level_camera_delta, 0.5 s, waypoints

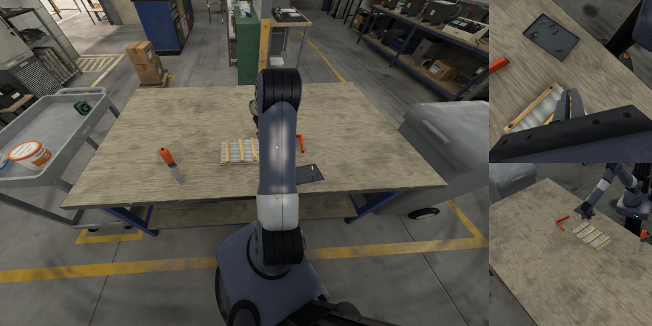R 137 604 531, 34 86 -37, -44 -20 -88, 6. Base. Camera 688, 0 80 60, 100 0 0

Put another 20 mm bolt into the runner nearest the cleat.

R481520513511497482494 B500500500
